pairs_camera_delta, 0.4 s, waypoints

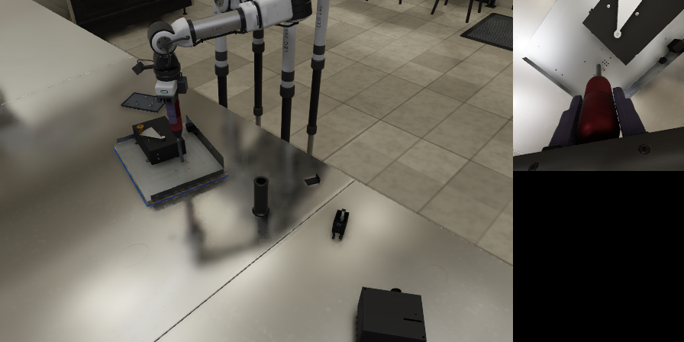R -228 -155 1215, 1 76 65, 6 -65 76, 36. Base. Camera 856, 0 -77 -64

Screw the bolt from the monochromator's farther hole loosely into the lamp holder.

position x=+1 y=-1 z=-1 grip=-36 | base forward=+0 left=+0 turn_left=+0.0
